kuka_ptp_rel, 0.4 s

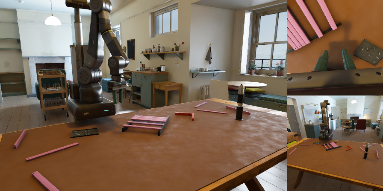R joints -32 22 127 1 31 12, 310 82 169, 0 1 -100, 34 -94 -1, 34. Torso joints 490. Base. Camera 1356 -373 415, -84 51 -19, 52 85 -1

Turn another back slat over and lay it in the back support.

PTP_REL {A1 18.49, A2 2.44, A3 -1.86, A4 0.82, A5 -0.44, A6 -9.37}
